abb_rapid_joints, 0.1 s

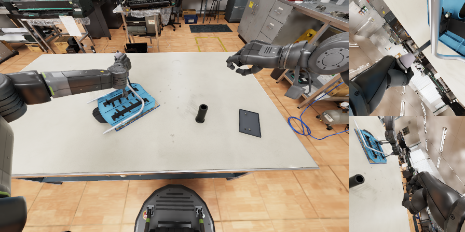R joints 107 71 -84 113 99 -35 -33, 547 -214 1013, 59 14 -79, 31 87 38, 0, tips 17 36 106, 19 58 108, 6 43 74, -10 40 66, -21 39 59. L joints 106 38 -116 83 6 -57 16, 746 321 925, 61 79 -10, -78 61 13, 0, tips 36 -63 103, 20 -36 70, 5 -34 70, -9 -30 65, -21 -29 64. Torso joints 184. Base. Camera 154 1 1257, 59 1 -81, 1 -100 0
T_ROB_R: MoveAbsJ [106.7,71.1,-83.8,113.3,99.4,-35.0,-33.1], vmax, fine, tool0;
T_ROB_R: g_MoveTo 0.0;
T_ROB_R: Set_thumb [17.4,36.0,106.4];
T_ROB_R: Set_index [18.8,58.2,108.2];
T_ROB_R: Set_middle [6.4,43.3,73.9];
T_ROB_R: Set_ring [-9.7,39.9,66.4];
T_ROB_R: Set_little [-21.0,39.2,59.3];
T_ROB_L: MoveAbsJ [106.5,37.7,-116.4,83.2,6.2,-56.7,16.5], vmax, fine, tool0;
T_ROB_L: g_MoveTo 0.0;
T_ROB_L: Set_thumb [35.7,-63.3,102.6];
T_ROB_L: Set_index [19.7,-35.7,70.3];
T_ROB_L: Set_middle [5.1,-34.2,70.0];
T_ROB_L: Set_ring [-9.0,-30.5,65.2];
T_ROB_L: Set_little [-21.3,-29.4,63.6];
Set_torso [184.3];
Set_base [0.0,0.0,0.0];

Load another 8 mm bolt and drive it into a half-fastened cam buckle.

T_ROB_R: MoveAbsJ [106.7,71.1,-83.7,113.2,99.5,-35.1,-33.2], vmax, fine, tool0;
T_ROB_R: Set_thumb [18.1,36.1,106.5];
T_ROB_R: Set_index [18.5,58.3,108.2];
T_ROB_R: Set_middle [6.4,43.4,74.0];
T_ROB_R: Set_little [-21.2,39.2,58.8];
T_ROB_L: MoveAbsJ [106.4,37.8,-116.3,83.1,6.3,-56.5,16.5], vmax, fine, tool0;
T_ROB_L: Set_thumb [34.2,-64.9,101.6];
T_ROB_L: Set_index [20.7,-45.7,54.4];
T_ROB_L: Set_middle [5.4,-46.0,58.9];
T_ROB_L: Set_ring [-10.1,-43.5,53.2];
T_ROB_L: Set_little [-22.2,-40.4,47.6];
